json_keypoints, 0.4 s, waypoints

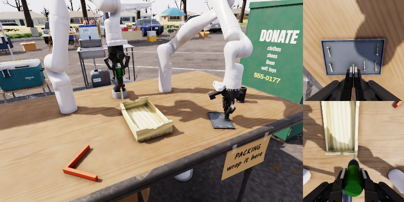R 234 -38 235, -1 2 -100, 0 -100 -2, 33. L 573 396 37, 1 1 -100, -86 51 0, 2. Camera 1073 -218 460, -83 35 -43, 41 91 -4
{"right": {"points": [234.9, -39.6, 355.1, 233.6, -11.2, 235.6, 233.4, -64.2, 234.7]}, "left": {"points": [572.6, 395.0, 157.5, 563.7, 401.2, 37.5, 582.6, 390.0, 37.5]}}

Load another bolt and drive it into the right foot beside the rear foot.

{"right": {"points": [234.7, -40.2, 342.6, 233.2, -28.2, 222.8, 233.1, -48.6, 222.5]}, "left": {"points": [554.1, 400.0, 191.2, 545.6, 389.0, 71.5, 563.4, 380.1, 72.8]}}
